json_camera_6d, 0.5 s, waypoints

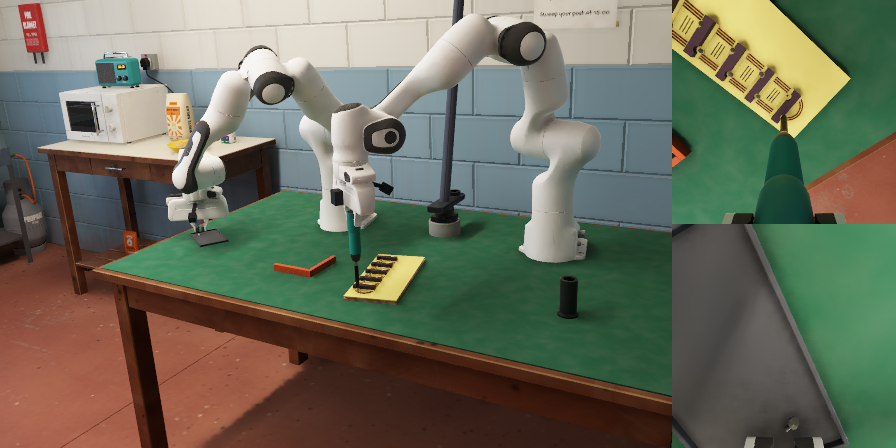R -465 14 2364, 6 95 30, -100 6 2, 12. L 44 -13 1741, 6 95 30, 34 26 -90, 34. Camera 729, -7 -95 -30
{"right": {"position": [-0.465, 0.014, 2.364], "rotation": [0.002, 0.300, -0.954, -0.998, 0.062, 0.017], "gripper": 0.012}, "left": {"position": [0.044, -0.013, 1.741], "rotation": [0.939, -0.152, 0.308, 0.339, 0.262, -0.904], "gripper": 0.034}}

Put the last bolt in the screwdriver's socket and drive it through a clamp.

{"right": {"position": [-0.465, 0.013, 2.366], "rotation": [-0.357, 0.305, -0.883, -0.932, -0.049, 0.360], "gripper": 0.012}, "left": {"position": [0.044, -0.014, 1.740], "rotation": [0.939, -0.152, 0.308, 0.339, 0.262, -0.904], "gripper": 0.001}}
